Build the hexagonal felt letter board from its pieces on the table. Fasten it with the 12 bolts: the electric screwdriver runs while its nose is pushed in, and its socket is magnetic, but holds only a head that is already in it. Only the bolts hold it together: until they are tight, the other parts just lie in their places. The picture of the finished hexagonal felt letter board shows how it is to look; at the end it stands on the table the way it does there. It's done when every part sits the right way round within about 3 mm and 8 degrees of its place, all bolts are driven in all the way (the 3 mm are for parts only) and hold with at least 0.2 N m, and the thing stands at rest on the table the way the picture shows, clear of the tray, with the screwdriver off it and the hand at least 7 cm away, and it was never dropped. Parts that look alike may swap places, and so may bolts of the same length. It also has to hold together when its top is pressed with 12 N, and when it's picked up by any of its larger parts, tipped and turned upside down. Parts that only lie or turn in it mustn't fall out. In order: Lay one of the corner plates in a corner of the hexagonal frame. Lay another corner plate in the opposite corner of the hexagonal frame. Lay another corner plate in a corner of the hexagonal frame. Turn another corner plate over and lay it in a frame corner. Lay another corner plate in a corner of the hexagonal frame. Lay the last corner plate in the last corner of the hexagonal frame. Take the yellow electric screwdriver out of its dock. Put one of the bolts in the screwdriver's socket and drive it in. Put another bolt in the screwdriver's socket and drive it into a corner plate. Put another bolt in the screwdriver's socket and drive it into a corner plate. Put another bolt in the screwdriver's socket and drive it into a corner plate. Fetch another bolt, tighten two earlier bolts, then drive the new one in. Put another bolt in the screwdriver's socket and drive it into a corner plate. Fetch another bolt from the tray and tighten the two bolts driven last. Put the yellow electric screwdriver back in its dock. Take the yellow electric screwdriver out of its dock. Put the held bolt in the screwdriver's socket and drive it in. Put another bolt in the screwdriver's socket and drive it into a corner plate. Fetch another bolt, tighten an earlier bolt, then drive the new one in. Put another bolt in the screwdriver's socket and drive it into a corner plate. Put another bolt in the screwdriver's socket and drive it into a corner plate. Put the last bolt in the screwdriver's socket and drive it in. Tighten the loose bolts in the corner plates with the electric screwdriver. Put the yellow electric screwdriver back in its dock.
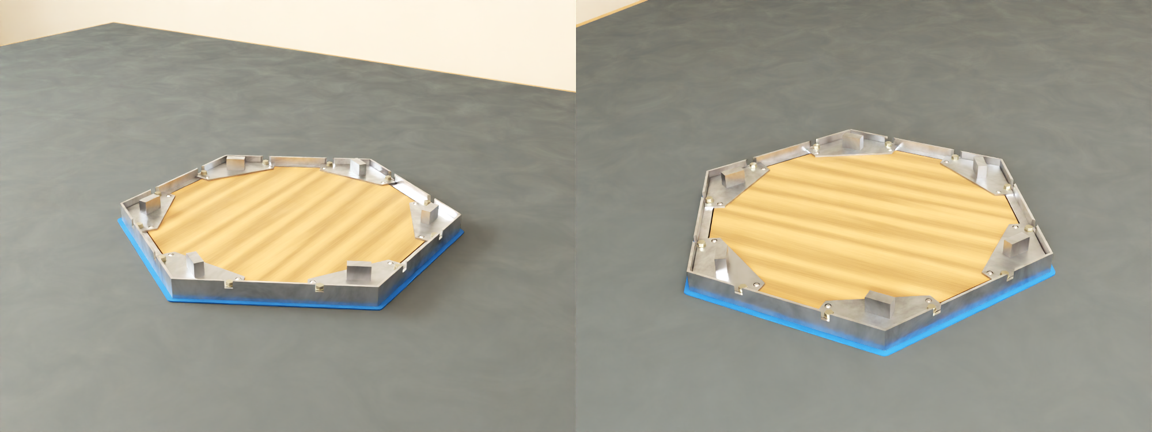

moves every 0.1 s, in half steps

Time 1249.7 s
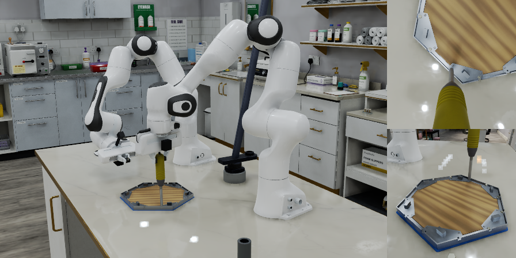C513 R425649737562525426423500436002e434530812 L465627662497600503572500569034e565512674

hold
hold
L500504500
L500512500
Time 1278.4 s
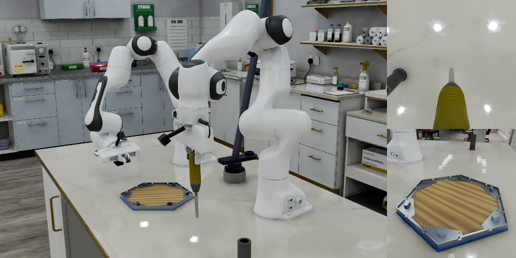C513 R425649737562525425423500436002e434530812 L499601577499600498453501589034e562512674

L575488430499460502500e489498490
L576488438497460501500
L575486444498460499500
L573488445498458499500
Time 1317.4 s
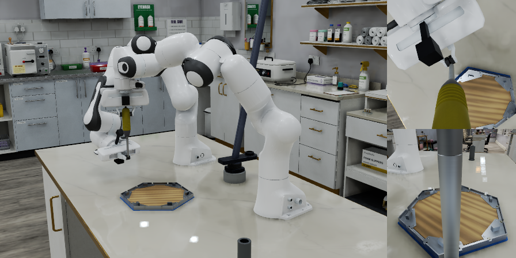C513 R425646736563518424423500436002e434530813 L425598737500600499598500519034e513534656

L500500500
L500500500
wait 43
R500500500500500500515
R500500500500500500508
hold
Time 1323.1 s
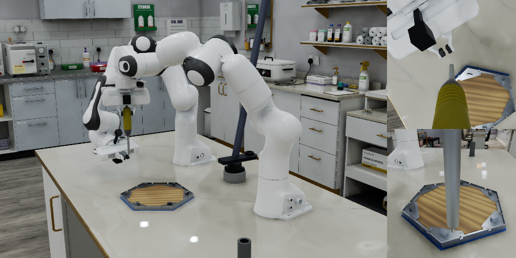C513 R422647742562522425423501436011e434529814 L427597735499600499598501519034e514532654

R469512571521502511500 L546502463
R466514586527502513500 L558512451
R464514594532502516500 L567520442e571452466
R464514594533504519500 L571522439
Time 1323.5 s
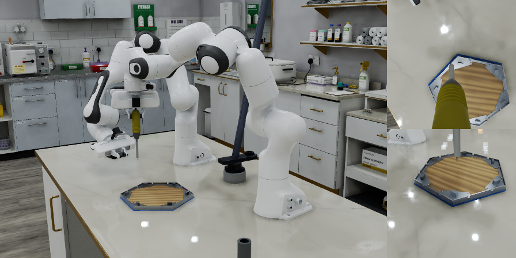C513 R416649757559538429422505438016e441524816 L437599727499600500598501518034e527523647

R465516592533504519500 L573524440
R467518593532504516500 L572526442e579466486
R464516594533504519500 L572530442
R463516596533504519500 L573528440
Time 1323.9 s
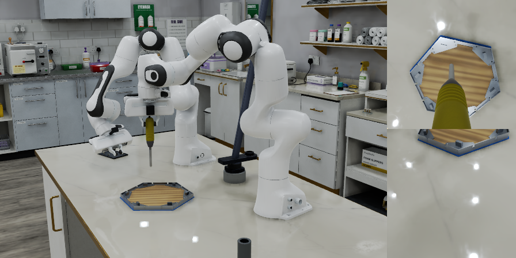C513 R407653780549564440418509443016e447520817 L454605713499600500598502518034e544515643

R463514596533504519500 L574524441
R465516597533504519500 L573522440
R465514597534506522500 L573522440
R464514598534508522500 L573522440
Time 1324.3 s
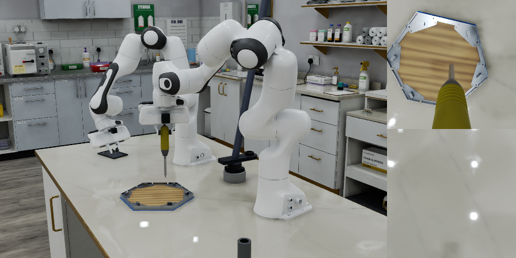C513 R399657801536582456415510449016e451518819 L470611700499600500598502518034e553518623

R462514597532506521500 L569522443
R463516596532506521500 L565524446
R465516597532508521500 L557524453
R463514600531508522500 L546522463e545520464
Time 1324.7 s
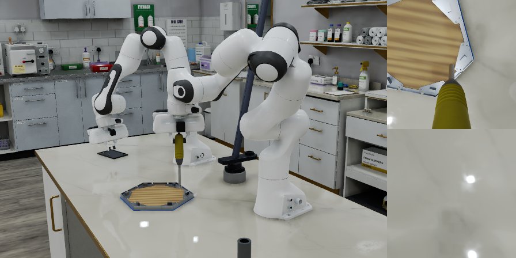C513 R391660823521594474410508456016e451519821 L484617688499600500598501518034e564524609

R462514597531508522500 L532518476
R463516591529508522500 L516512486
R469518579526506520500e478516518 L505506494
R478520563521504517500
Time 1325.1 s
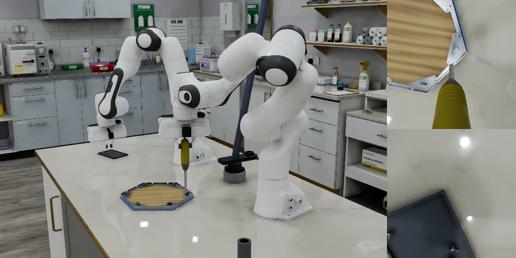C513 R384663842506600493407503462016e447521824 L489621685499600500598501518034e568526606

R484520541514504512500
R491518522508502506500
R496512509
hold
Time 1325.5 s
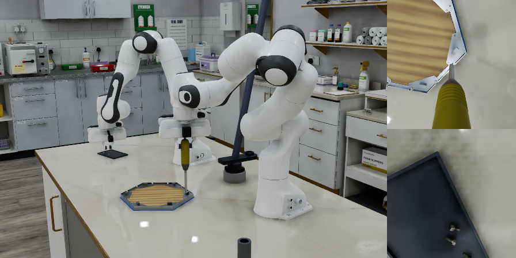C513 R381666848501600500407500464016e443524826 L489621685499600500598501518034e568526606

hold
R500500500
R500500500
hold
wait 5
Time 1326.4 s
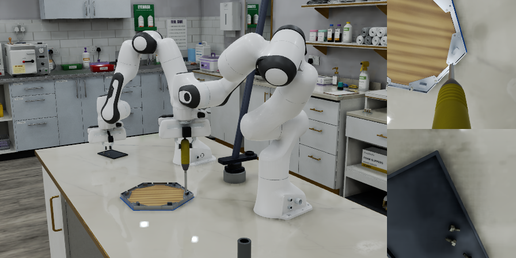C513 R381666848500600500407500464016e443524826 L489621685499600500598501518034e568526606

hold
hold
hold
hold
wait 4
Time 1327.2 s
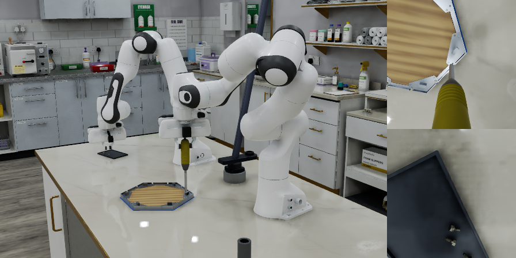C513 R381666848500600500407500464016e443524826 L489621685499600500598501518034e568526606

hold
hold
hold
hold
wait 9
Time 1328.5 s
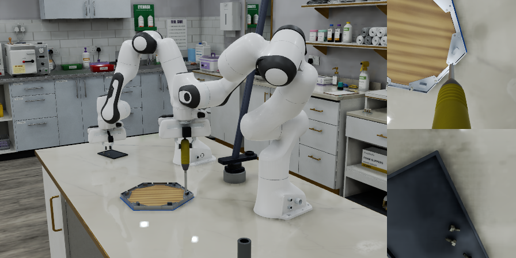C513 R381666848500600500407500464016e443524826 L489621685499600500598501518034e568526606

hold
hold
hold
hold
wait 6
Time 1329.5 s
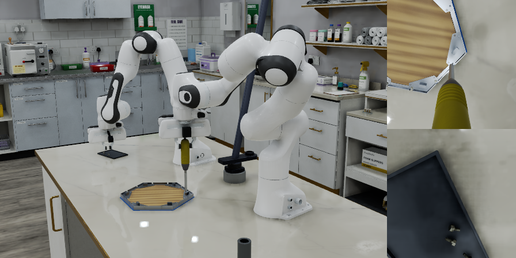C513 R381666848500600500407500464016e443524826 L489621685499600500598501518034e568526606

hold
hold
hold
hold
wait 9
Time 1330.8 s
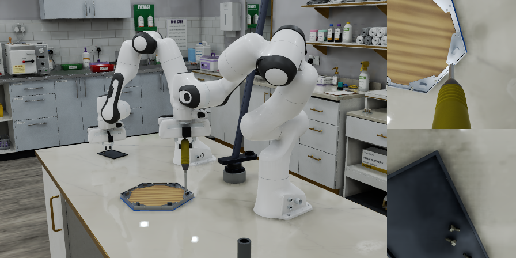C513 R381666848500600500407500464016e443524826 L489621685499600500598501518034e568526606

hold
hold
hold
hold
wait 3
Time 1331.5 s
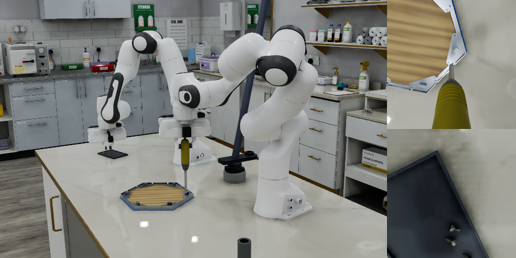C513 R381666848500600500407500464016e443524826 L489620685499600500598501518034e568526606

hold
hold
hold
hold
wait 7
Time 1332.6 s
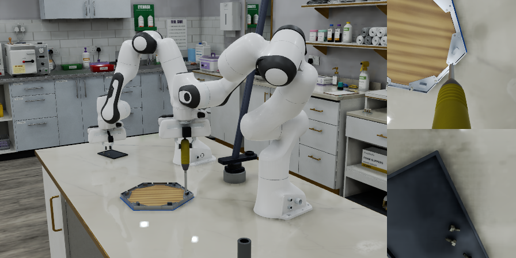C513 R381666848500600500407500464016e443524826 L489621685499600500598501518034e568526606

hold
hold
hold
hold
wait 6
